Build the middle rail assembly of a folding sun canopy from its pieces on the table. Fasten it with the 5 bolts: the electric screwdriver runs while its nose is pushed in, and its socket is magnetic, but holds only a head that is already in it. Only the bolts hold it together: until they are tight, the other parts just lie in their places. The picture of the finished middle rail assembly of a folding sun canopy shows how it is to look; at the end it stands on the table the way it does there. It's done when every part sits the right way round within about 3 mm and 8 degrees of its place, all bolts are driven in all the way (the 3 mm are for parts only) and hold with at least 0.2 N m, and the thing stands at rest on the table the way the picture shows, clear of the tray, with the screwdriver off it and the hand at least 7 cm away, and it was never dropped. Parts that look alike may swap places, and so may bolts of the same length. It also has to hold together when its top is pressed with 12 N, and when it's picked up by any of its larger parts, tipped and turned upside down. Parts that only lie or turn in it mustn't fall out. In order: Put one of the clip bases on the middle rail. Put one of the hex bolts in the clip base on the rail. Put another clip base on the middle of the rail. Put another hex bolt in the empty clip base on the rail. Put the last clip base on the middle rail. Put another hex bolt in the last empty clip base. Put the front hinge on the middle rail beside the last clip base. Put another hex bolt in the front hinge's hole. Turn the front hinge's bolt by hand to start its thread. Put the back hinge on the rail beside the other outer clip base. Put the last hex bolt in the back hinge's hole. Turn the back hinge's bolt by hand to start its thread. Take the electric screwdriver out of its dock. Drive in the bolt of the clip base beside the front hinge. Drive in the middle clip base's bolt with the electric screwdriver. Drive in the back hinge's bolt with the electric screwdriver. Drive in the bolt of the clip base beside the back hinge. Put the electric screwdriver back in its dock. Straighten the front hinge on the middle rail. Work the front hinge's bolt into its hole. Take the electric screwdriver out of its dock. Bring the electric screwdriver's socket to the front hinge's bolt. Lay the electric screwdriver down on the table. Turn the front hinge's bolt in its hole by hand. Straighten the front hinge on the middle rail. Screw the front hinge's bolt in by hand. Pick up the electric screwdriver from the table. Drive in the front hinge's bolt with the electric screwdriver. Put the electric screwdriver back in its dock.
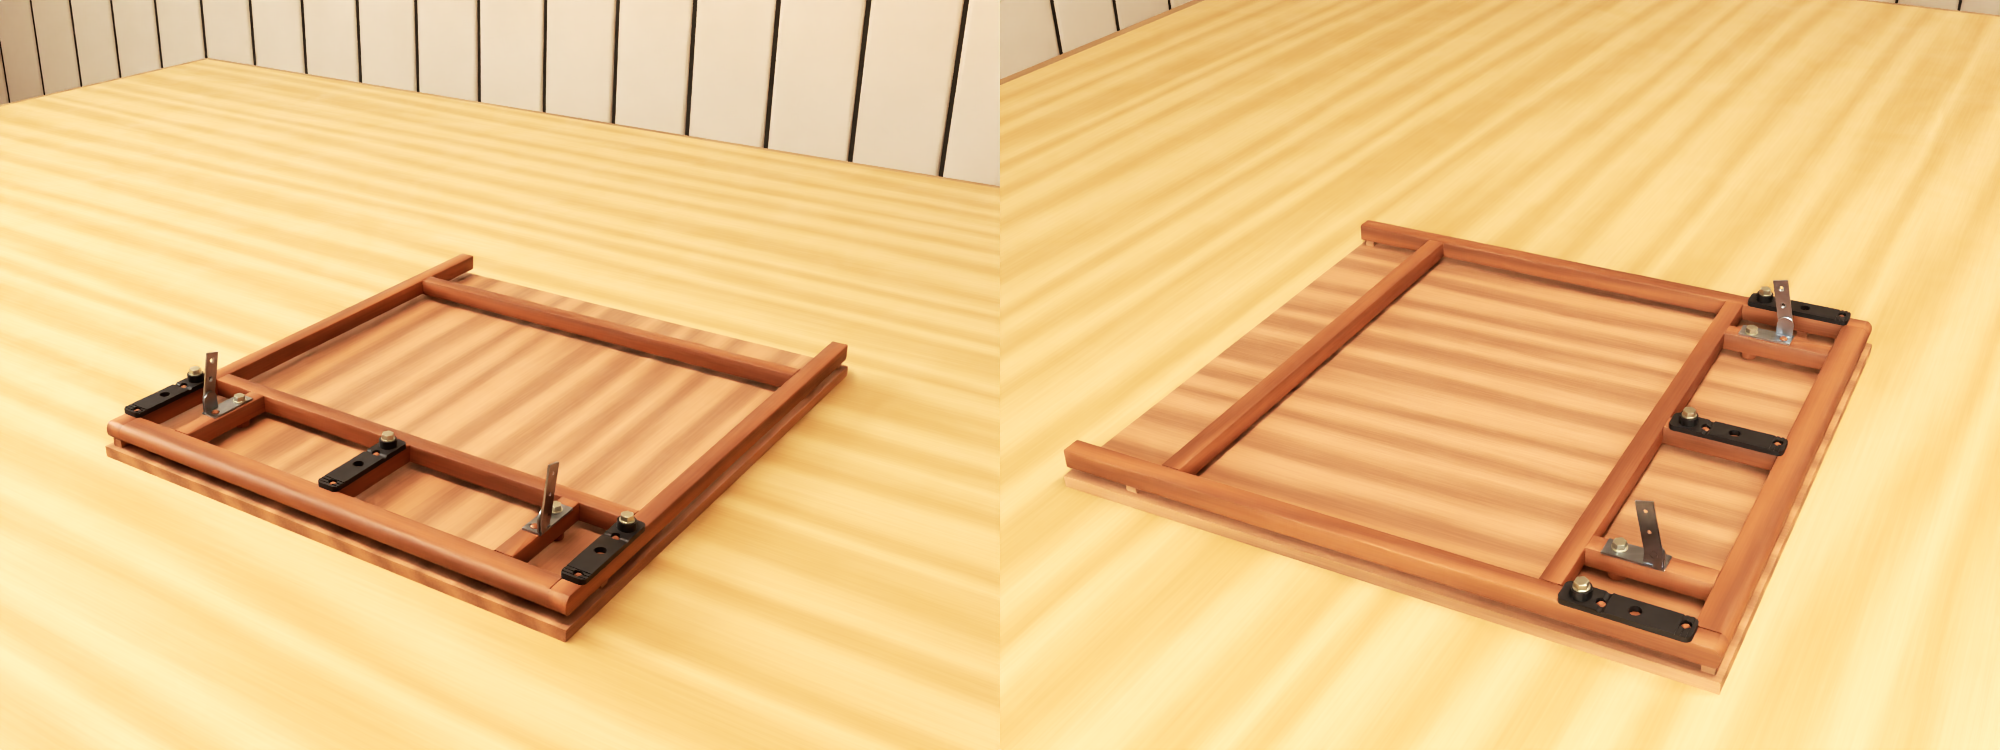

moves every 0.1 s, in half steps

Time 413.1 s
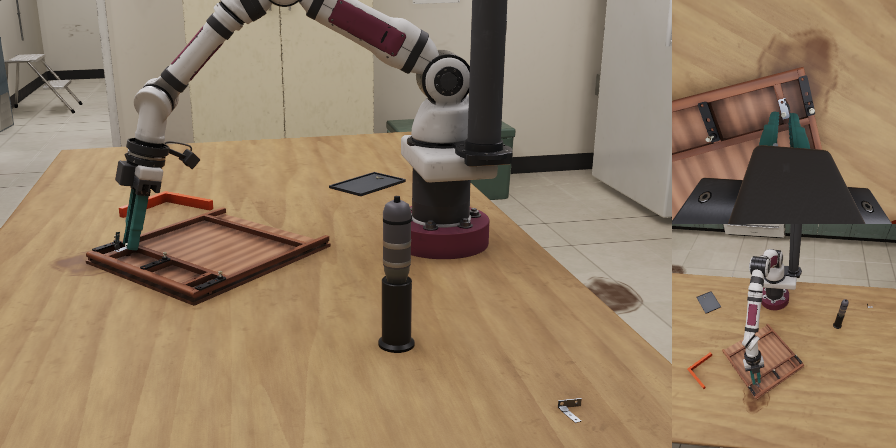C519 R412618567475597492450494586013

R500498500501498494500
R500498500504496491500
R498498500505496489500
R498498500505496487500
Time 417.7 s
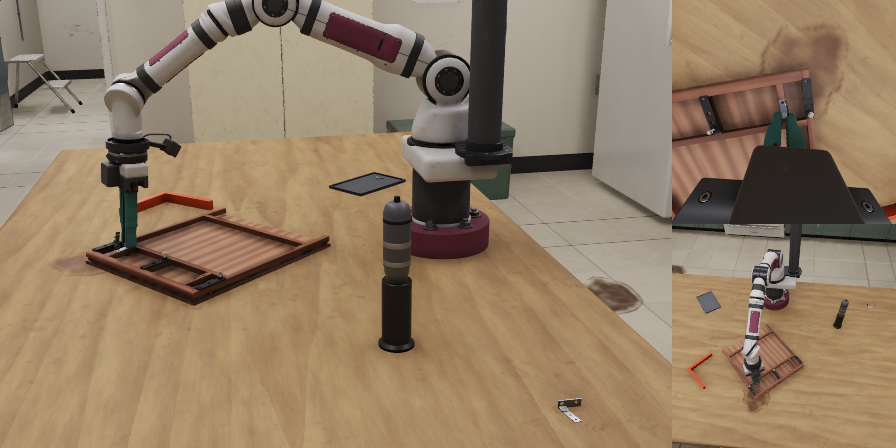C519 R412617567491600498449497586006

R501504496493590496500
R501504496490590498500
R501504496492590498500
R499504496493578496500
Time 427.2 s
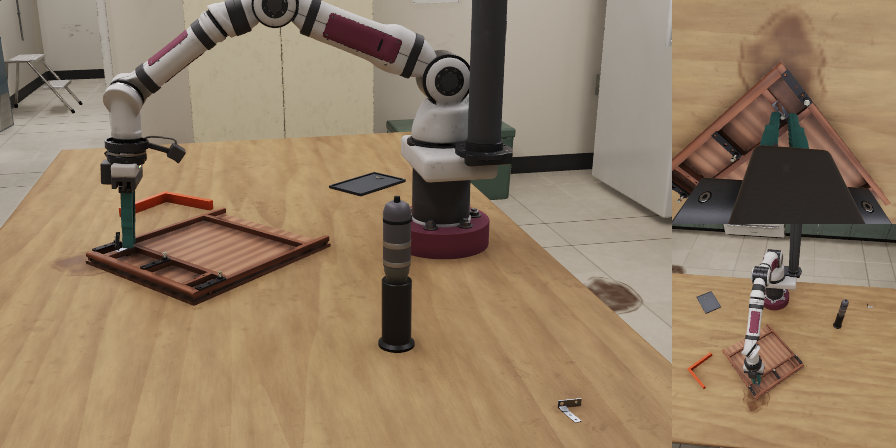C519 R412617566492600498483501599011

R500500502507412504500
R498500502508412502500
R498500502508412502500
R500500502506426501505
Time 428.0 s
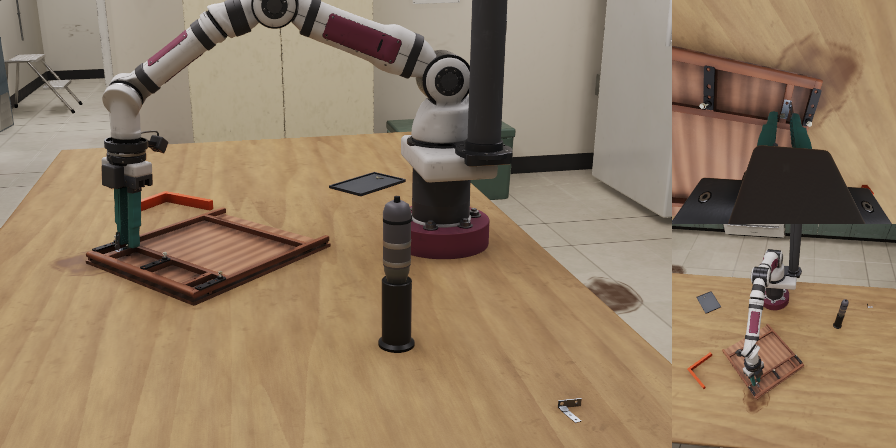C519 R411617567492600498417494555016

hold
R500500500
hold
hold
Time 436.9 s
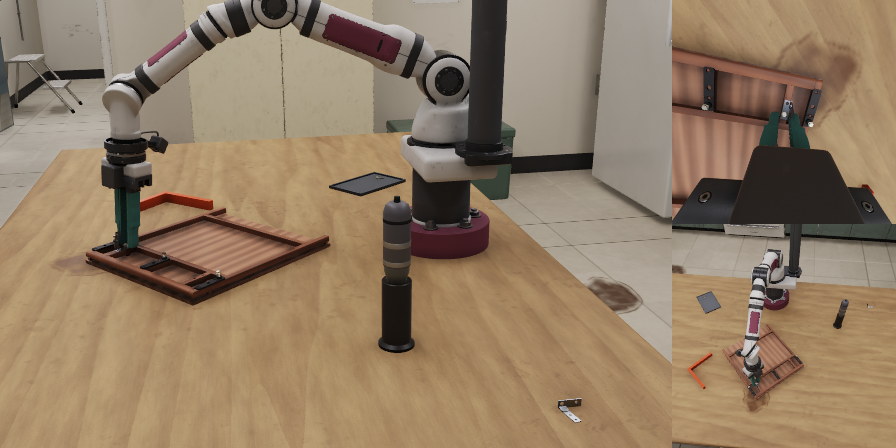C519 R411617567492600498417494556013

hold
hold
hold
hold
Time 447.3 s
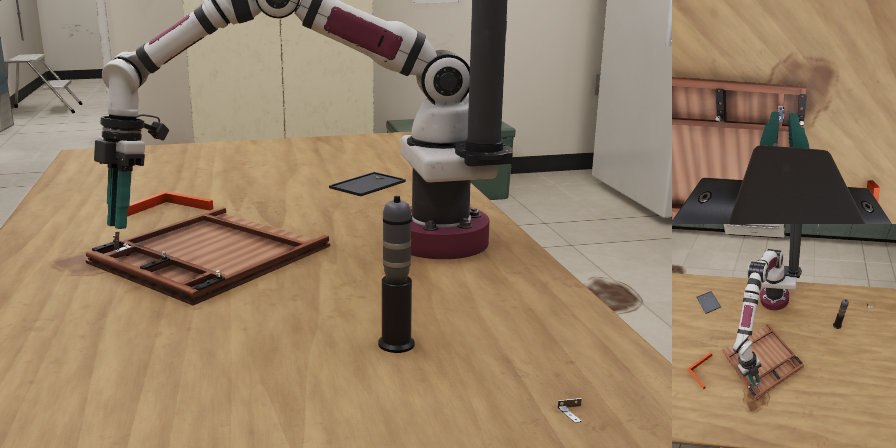C519 R408608565487598486425500566009

R500510500500500498497
R500510500
R498508498500500500507
R500508498
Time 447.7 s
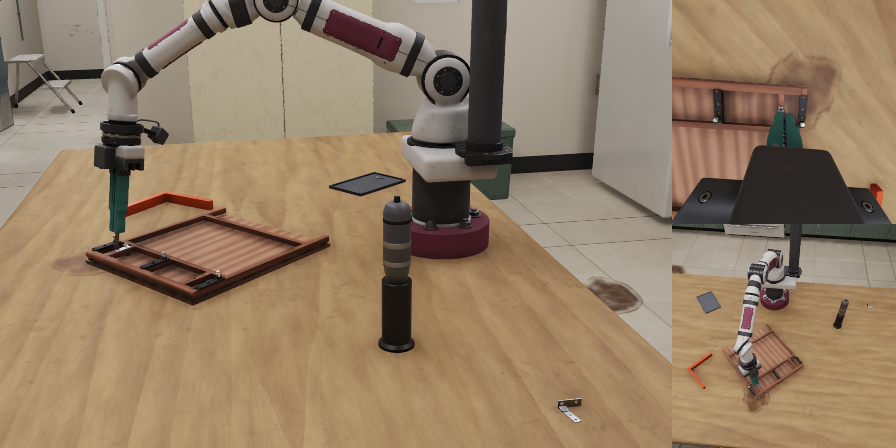C519 R408610565488598486425500566001

R500500500
hold
hold
hold
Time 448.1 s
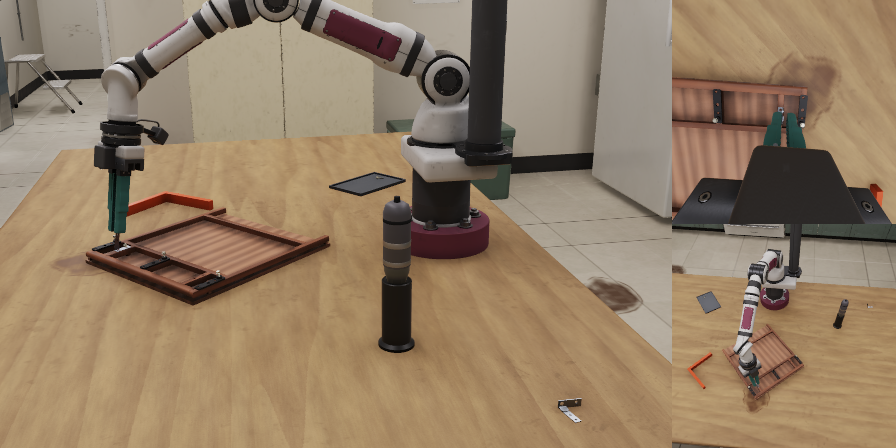C519 R407610565488598486425500566007

hold
hold
hold
hold
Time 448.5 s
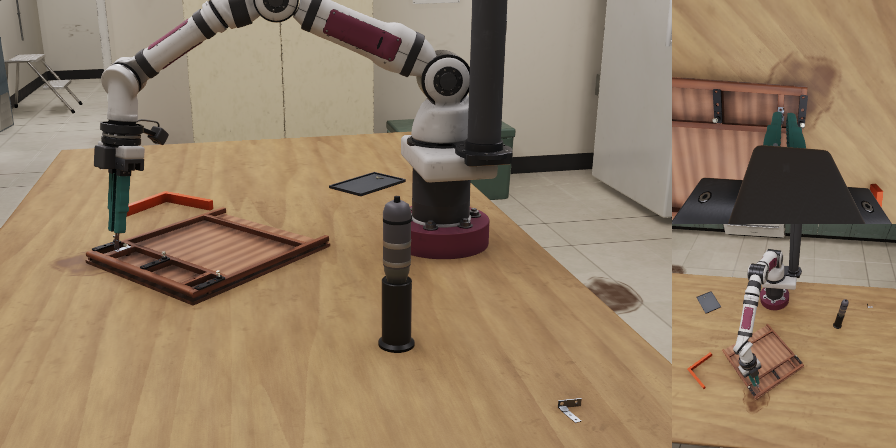C519 R408610565488598486425500566007

hold
hold
hold
hold
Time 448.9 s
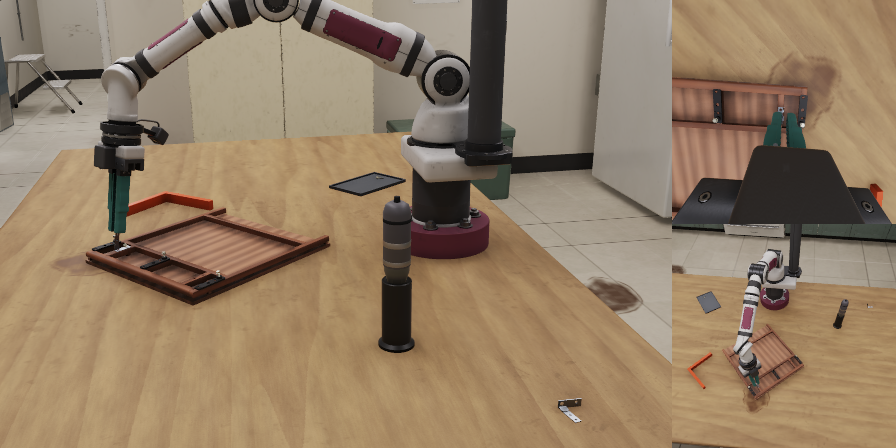C519 R408610565488598486425500566007

hold
hold
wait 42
R500502500
R500504500
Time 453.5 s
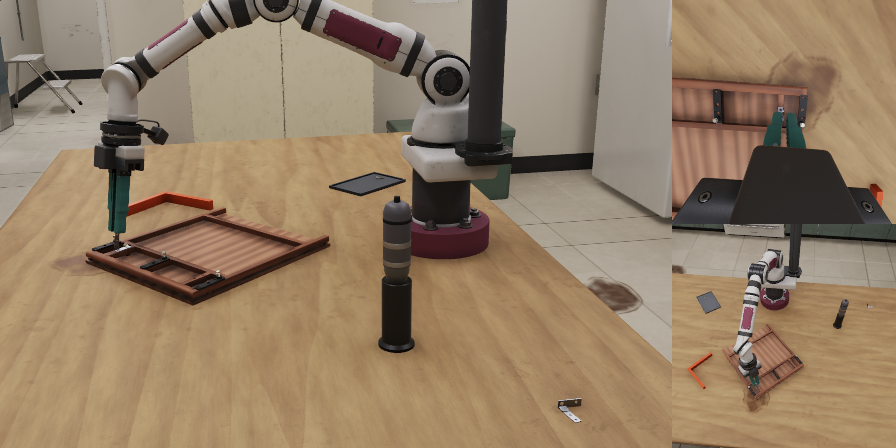C519 R408610565488598486425500566007

R500506498
R500506498
R500506500
R498506500
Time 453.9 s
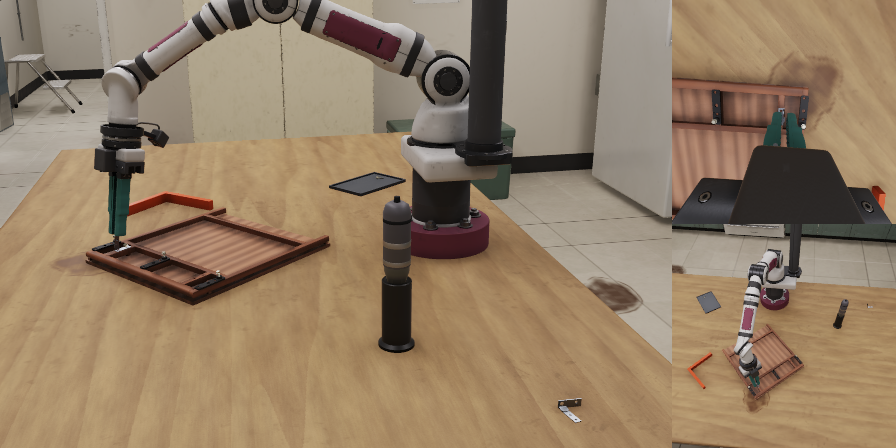C519 R408611565488598486425500566007

R498506500
R500506498
R500504498
R500504500
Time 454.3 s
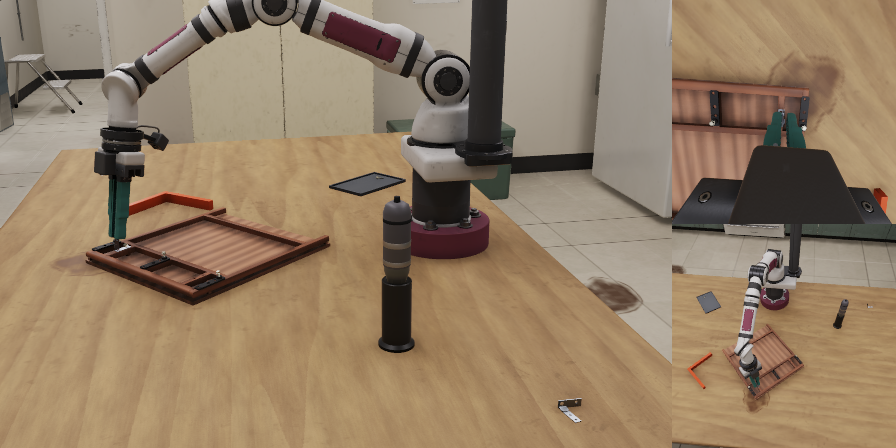C519 R407613565488598486425500566007

R500504500
R500506500
hold
R498502500
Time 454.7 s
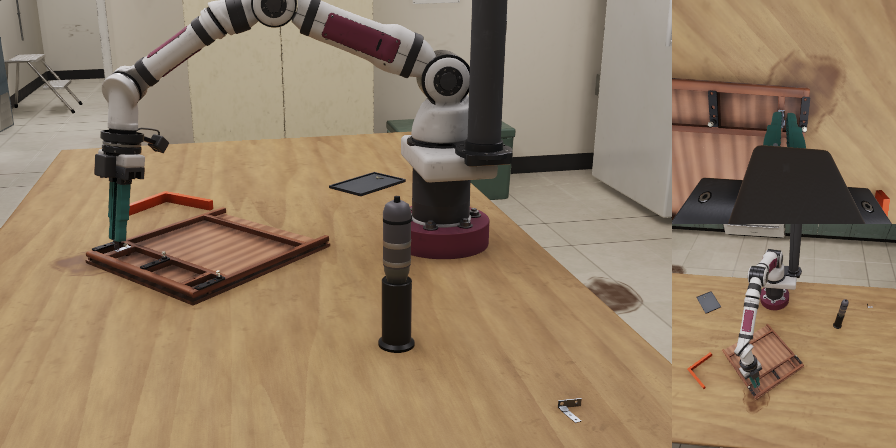C519 R407614565488598486425500566007

hold
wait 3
R500500500500500500494
hold
hold
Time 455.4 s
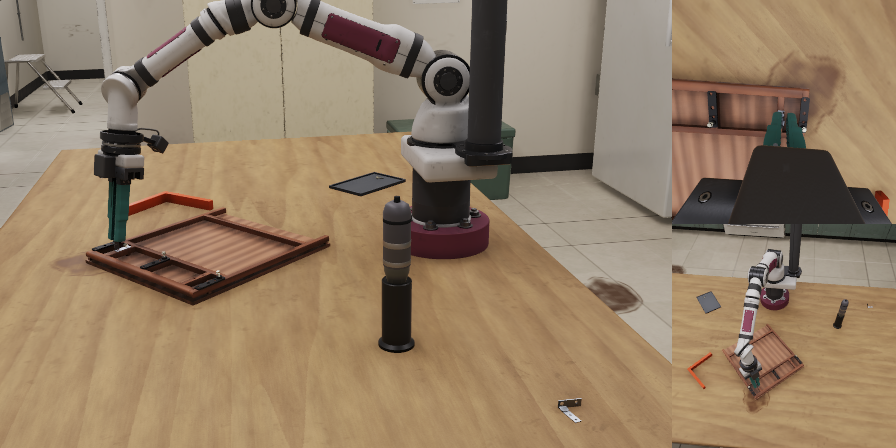C519 R407614565488598486425500566001

hold
hold
hold
hold
hold
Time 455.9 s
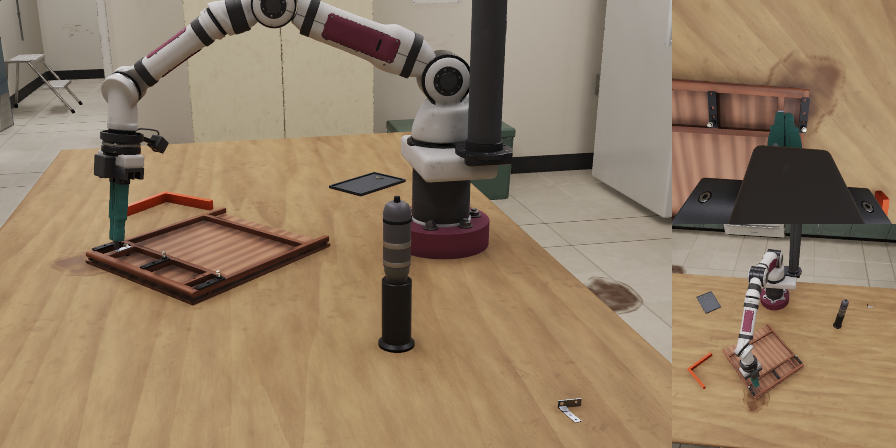C519 R407614565488598486425500566000

hold
hold
hold
hold
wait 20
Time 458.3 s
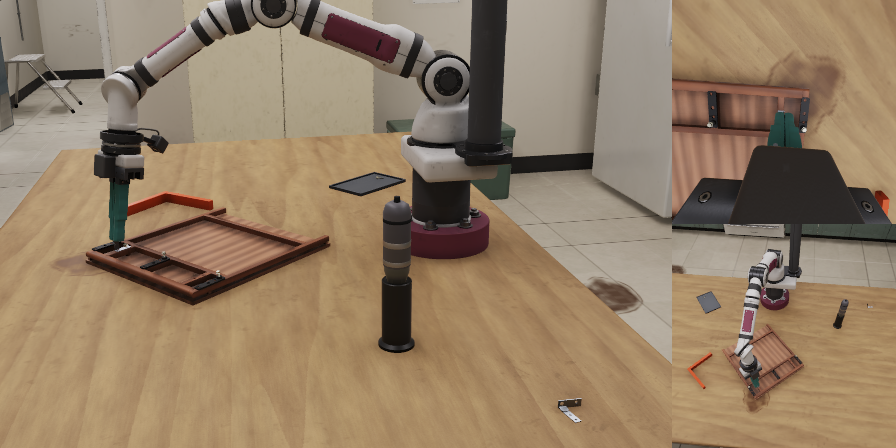C519 R407614565488598486425500566000

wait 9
R500498500
R500496498
hold
R502496500
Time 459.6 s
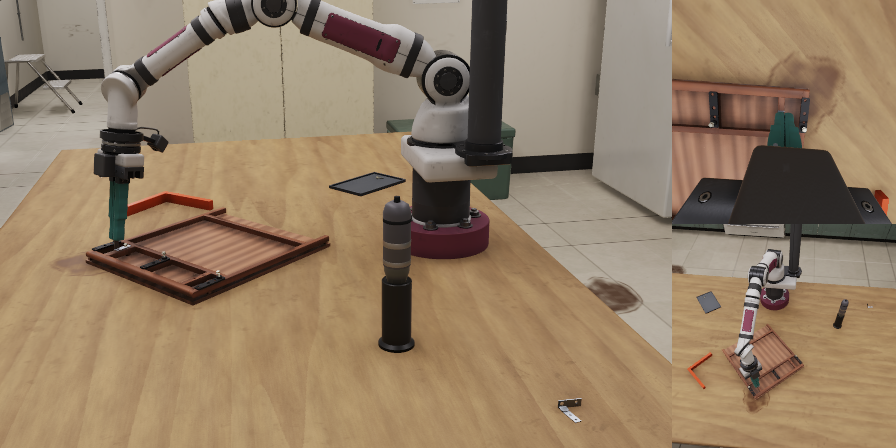C519 R407613565488598486425500566000

R502494500500500502500
R502494500497498503500
R500494500497498505500
R502496502497498503500
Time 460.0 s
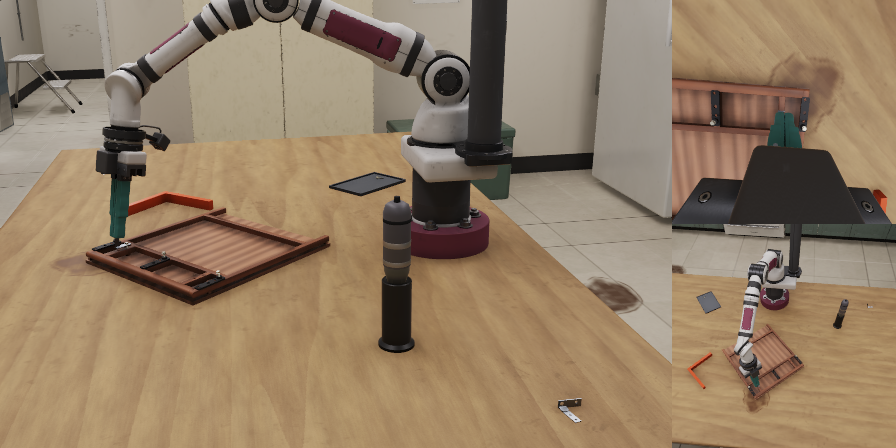C519 R408612565486598484425500566000

R500496502497498503500
R500494502
R500492502
R500494500
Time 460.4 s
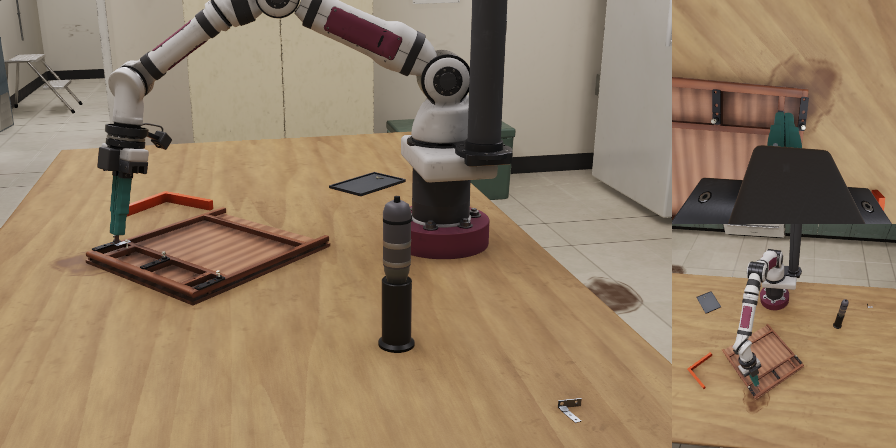C519 R408611565484597483424499565000

R500496500
hold
R500498500
hold
hold
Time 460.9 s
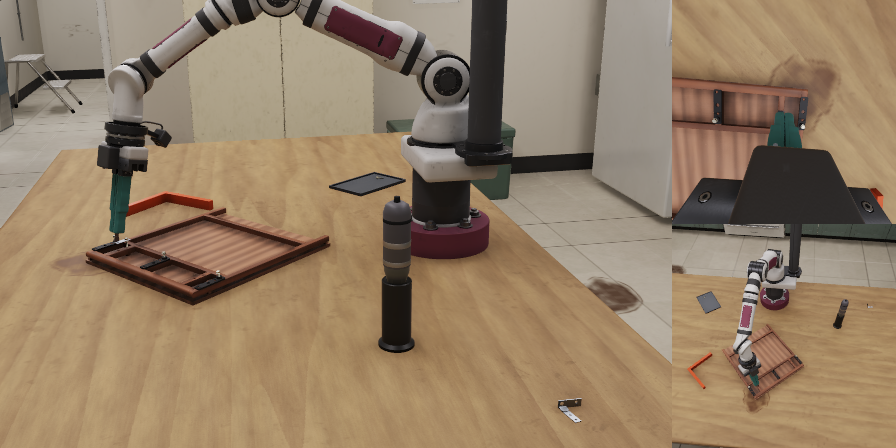C519 R408610565484597483424499565000

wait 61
R500500500502500498500
R500502498505498497500
R500504498
R500504498
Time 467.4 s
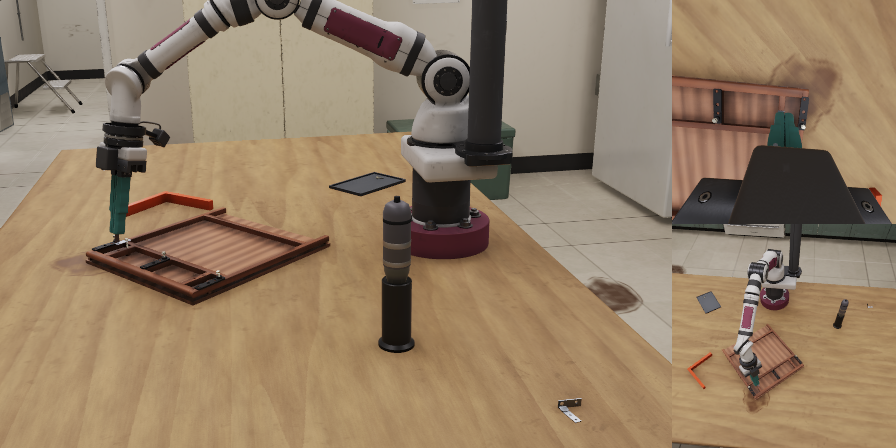C519 R408611565486598485424499564000

R500504498
R500504500
R500504500
R498504502
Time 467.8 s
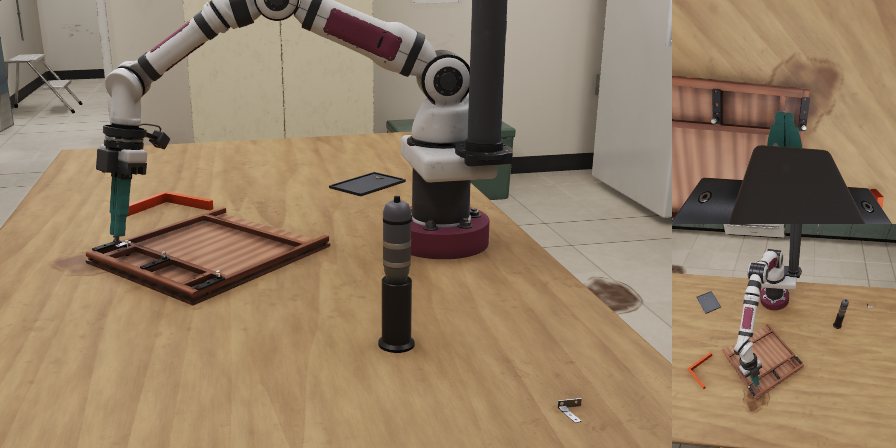C519 R408612565486598485424499564000

R498502500
R500502498
hold
R502500498
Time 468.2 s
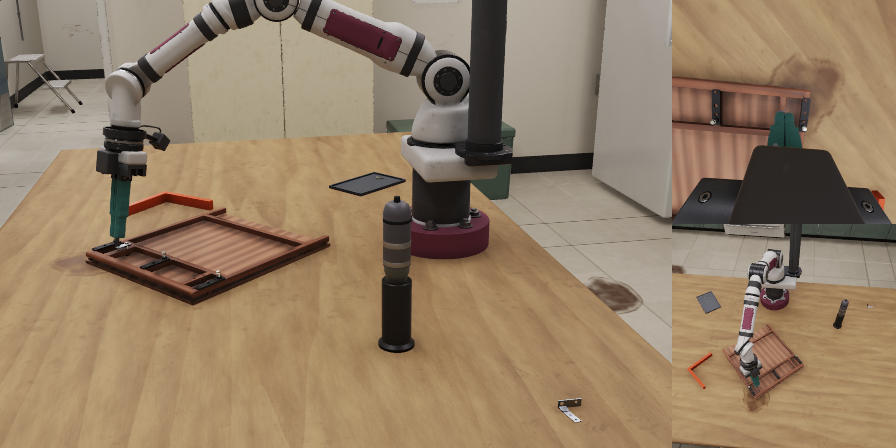C519 R408612564486598485424499564000

hold
R500500502
R498500502
R498500500
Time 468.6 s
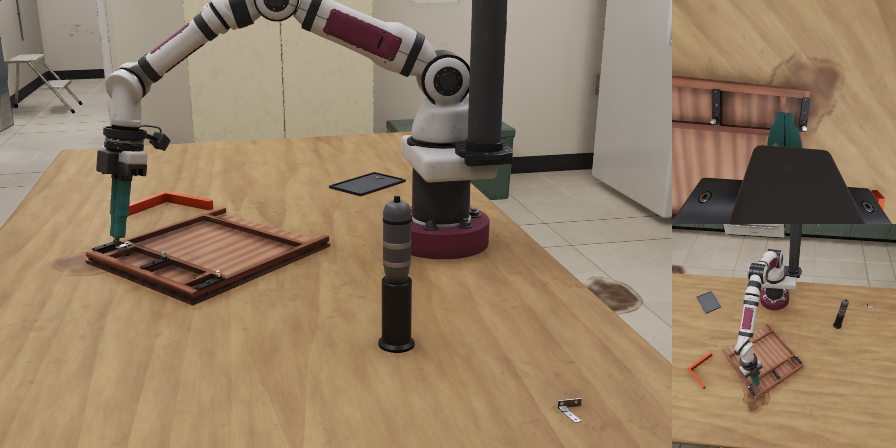C519 R408612565486598485424499564000

hold
R500502498
R502502500
R502500502
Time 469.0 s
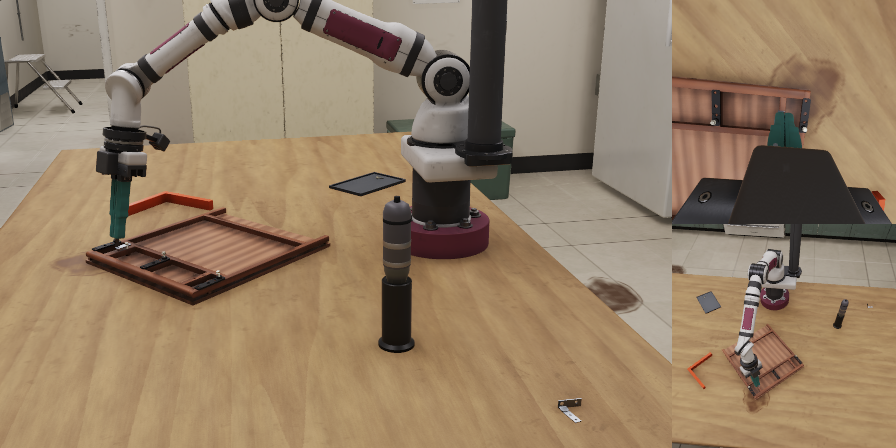C519 R408612564486598485424499564000

R500500502
R498500502
R498500500
R500500498
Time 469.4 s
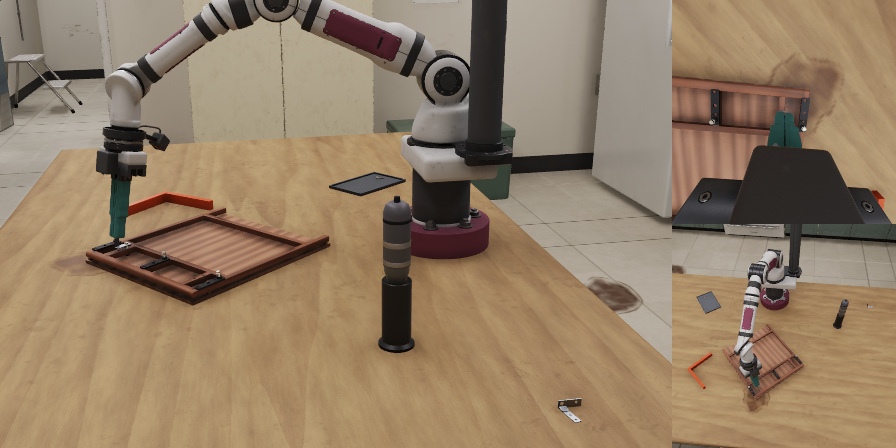C519 R407612565486598485424499564000

R500502498
R500502500
R502502502
R500500502
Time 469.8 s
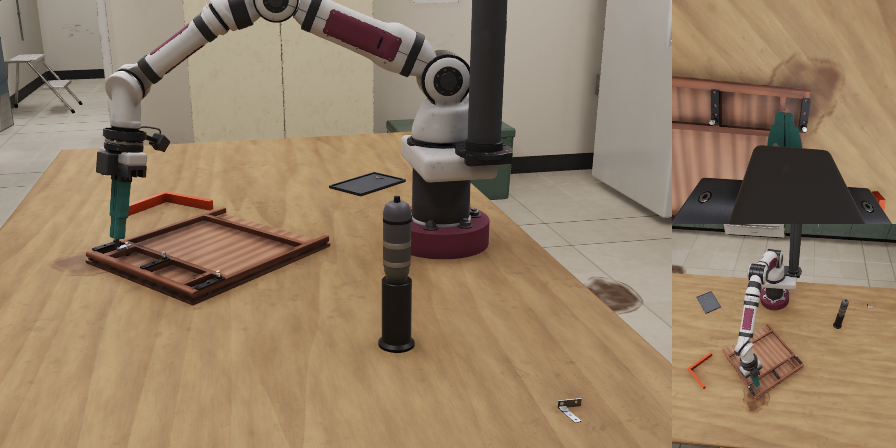C519 R408613565486598485424499564000

R498500502
R498502500
R500502498
R502500498
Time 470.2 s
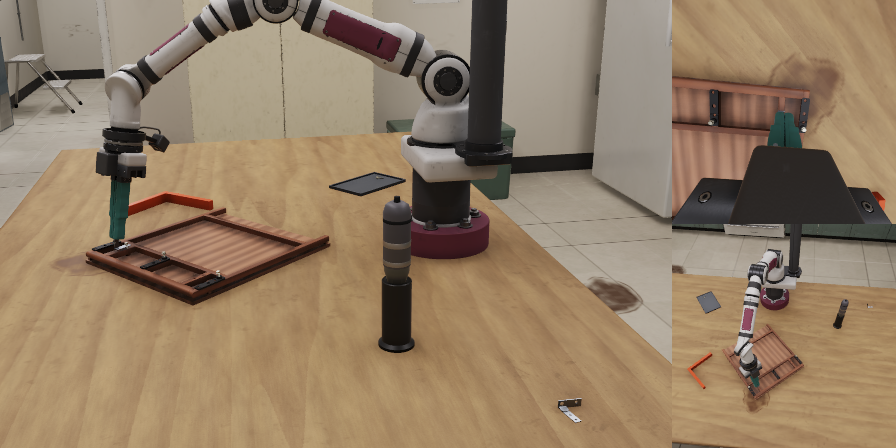C519 R407613565486598485424499564000

hold
R502500502
R500502502
hold
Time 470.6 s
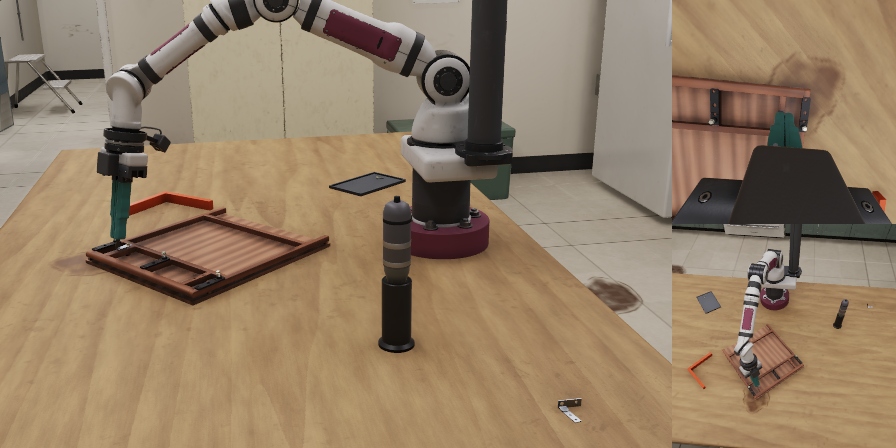C519 R408613565486598485424499564000

hold
hold
hold
R502502500
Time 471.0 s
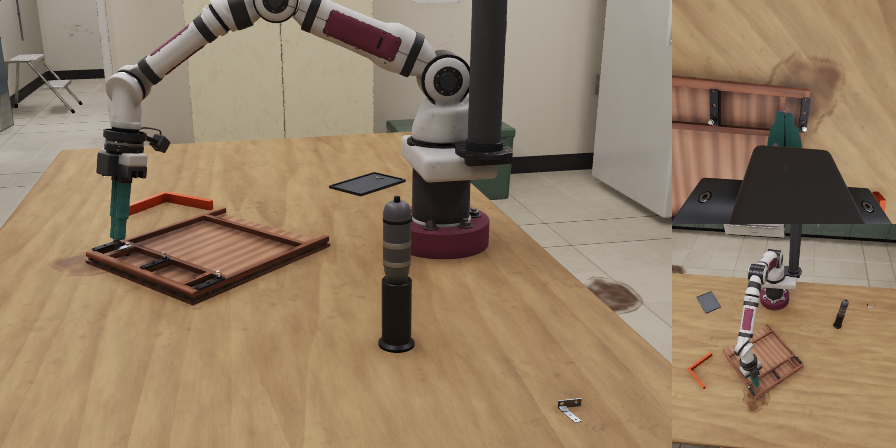C519 R408613565486598485424499564000

hold
R500502500
hold
hold
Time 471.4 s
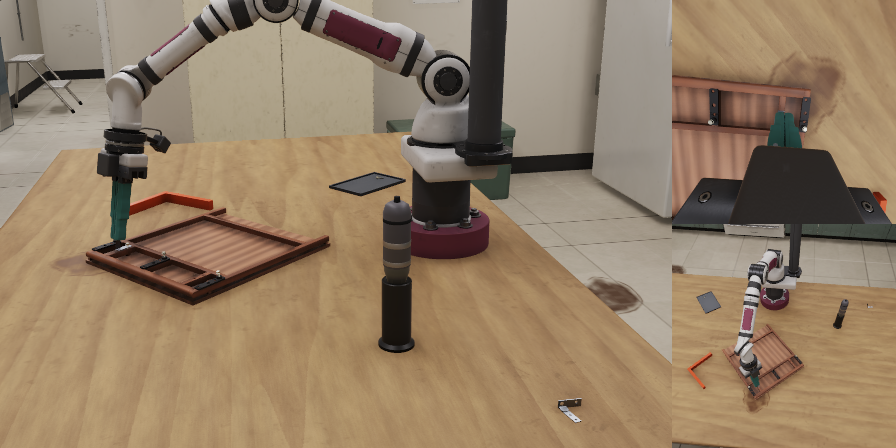C519 R408613565486598485424499564000

hold
hold
R500504500
hold
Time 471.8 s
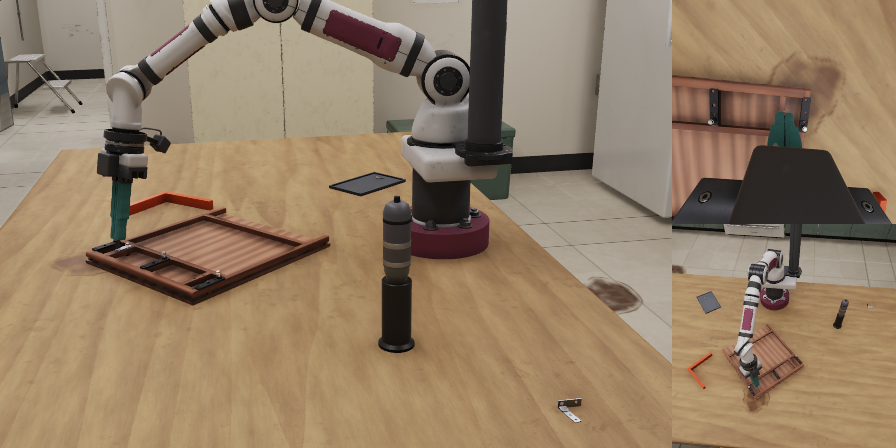C519 R408613565486598485424499564000

R500500500
hold
hold
hold
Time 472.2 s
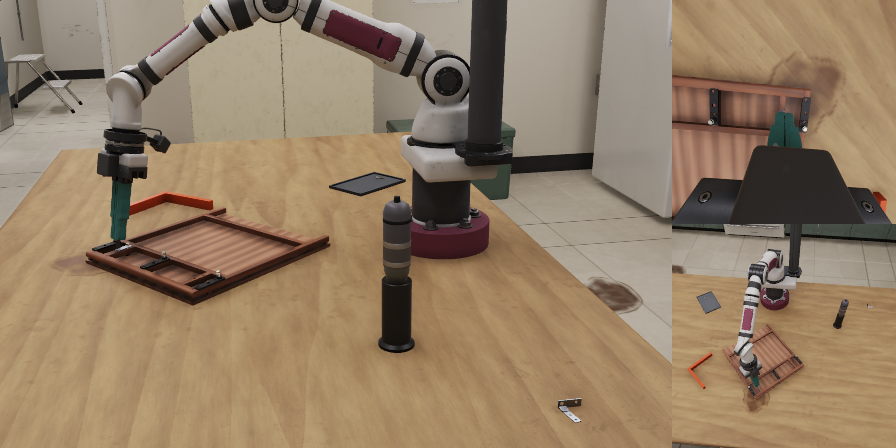C519 R408613565486598485424499564000

hold
hold
hold
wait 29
R498500500
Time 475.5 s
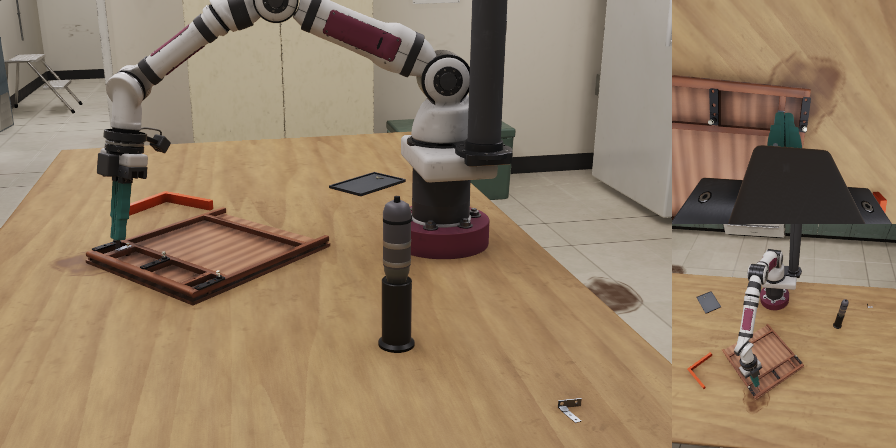C519 R408613565486598485424499564000

hold
hold
hold
hold
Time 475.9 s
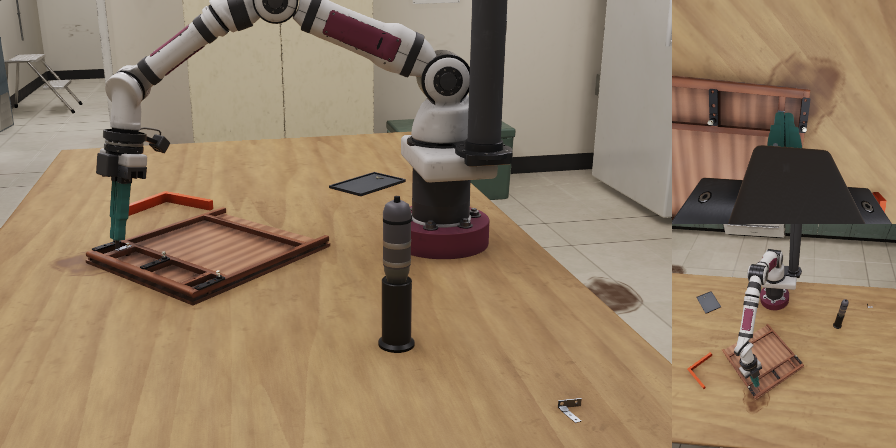C519 R408613565486598485424499564000

R500502502
hold
hold
R498500500
